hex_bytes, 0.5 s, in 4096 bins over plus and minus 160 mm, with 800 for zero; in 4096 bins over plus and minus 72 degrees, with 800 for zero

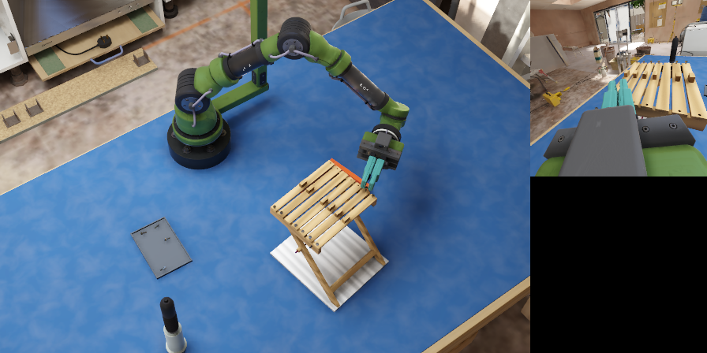R 235 1374 976, -36 -1 -93, -93 -5 36, 6. Camera 1605, 0 81 59, 100 0 0

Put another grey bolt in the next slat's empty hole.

7D97FF803800800800FF5
